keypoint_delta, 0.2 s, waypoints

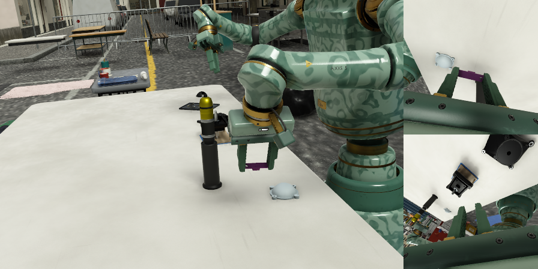R 28 223 1434, 9 81 -58, 48 48 74, 19. L 83 308 750, -6 92 39, -100 -3 -9, 45. Base. Camera 428, -2 31 95, 100 8 0

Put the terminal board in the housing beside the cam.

R505511480495465468514472460 L500483531504487529492486529
